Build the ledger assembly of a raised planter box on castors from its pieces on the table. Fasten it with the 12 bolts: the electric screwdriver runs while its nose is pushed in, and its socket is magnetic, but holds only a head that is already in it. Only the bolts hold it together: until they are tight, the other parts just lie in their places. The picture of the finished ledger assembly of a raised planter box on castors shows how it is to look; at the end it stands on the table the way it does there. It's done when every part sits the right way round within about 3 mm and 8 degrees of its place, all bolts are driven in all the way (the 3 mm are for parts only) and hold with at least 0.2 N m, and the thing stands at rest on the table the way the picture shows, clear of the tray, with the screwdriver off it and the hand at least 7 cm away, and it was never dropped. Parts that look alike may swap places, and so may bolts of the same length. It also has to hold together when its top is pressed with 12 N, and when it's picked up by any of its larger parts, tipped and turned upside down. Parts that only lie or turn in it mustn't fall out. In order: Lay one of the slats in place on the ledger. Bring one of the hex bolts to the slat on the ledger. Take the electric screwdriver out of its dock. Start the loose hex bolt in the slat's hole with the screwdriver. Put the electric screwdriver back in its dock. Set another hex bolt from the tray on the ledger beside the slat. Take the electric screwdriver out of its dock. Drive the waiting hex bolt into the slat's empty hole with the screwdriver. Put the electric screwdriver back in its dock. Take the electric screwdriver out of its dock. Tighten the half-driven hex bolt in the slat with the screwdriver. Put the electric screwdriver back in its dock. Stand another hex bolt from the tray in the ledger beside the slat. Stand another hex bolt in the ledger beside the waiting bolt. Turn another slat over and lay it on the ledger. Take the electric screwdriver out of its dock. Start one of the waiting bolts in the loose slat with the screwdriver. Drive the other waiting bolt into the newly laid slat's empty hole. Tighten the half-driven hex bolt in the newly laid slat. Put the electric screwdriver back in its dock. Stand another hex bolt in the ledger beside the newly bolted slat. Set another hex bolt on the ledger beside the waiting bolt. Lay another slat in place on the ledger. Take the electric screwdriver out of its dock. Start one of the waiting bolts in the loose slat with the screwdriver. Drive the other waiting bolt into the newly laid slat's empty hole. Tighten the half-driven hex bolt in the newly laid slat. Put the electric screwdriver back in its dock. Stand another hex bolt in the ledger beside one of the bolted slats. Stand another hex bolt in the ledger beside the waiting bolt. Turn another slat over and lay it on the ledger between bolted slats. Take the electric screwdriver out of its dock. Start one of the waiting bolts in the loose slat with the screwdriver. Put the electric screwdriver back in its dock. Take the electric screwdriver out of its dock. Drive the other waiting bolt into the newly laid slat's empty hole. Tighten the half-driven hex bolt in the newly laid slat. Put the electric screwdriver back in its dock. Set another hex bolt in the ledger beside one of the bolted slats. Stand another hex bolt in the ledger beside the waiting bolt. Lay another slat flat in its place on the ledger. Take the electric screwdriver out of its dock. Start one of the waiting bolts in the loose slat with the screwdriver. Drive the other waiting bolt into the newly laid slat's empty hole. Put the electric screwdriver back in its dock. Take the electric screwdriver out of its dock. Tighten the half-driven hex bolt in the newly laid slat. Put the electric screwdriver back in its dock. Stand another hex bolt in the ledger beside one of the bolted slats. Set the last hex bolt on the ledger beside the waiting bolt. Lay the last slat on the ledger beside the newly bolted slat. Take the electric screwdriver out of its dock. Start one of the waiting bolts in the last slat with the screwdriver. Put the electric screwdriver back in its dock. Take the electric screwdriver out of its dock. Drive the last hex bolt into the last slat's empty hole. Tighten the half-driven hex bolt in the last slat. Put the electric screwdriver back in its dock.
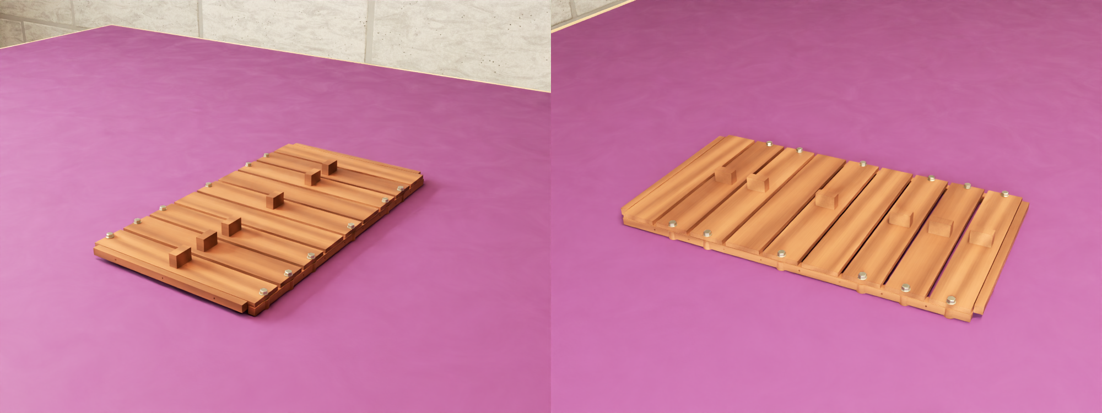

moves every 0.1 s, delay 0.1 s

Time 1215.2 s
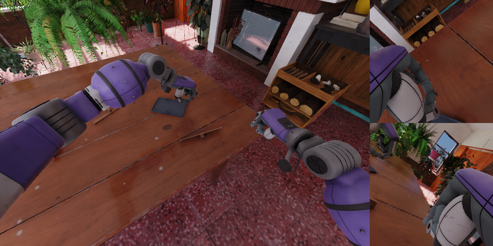C550 R564595335485584552475446580000t521544581i517548625m507544575r490540566e601581222 L508599370506600503415507449000t518459606i519447608m507455563r490457556e431558305 E513550

L542490490500492501500
L533492492500493501500
L523495494500495500500
L511497497
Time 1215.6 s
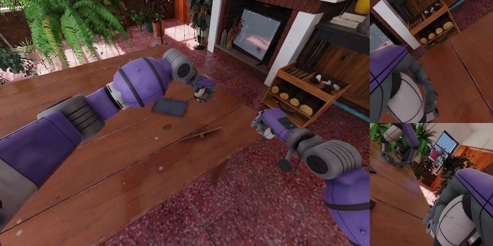C550 R564595335485584552475446580000t521544581i517548625m507544575r490540566e601581222 L524595367505600504421506439000t518459606i519447608m507455563r490457556e441557308 E513550

L504499499
hold
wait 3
B499503501
B497505503
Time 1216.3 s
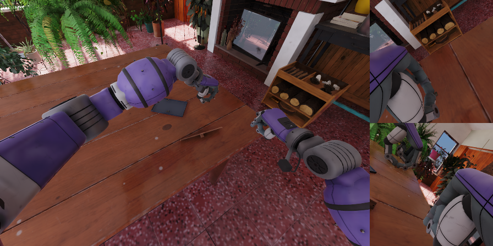C550 R564595335484584552475446580000t521544581i517548625m507544575r490540566e601581222 L526594366505600504421507438000t518459606i519447608m507455563r490457556e443558308 E513550

B495508505
B494511506
B493513507
B492515509
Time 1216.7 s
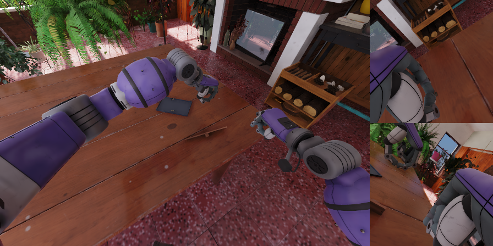C550 R564595335484584552475445580000t521544581i517548625m507544575r490540566e601581222 L526594366505600504421507438000t518459606i519447608m507455563r490457556e443558308 E513550

B490518510
B489520511
B488522512
B487524514
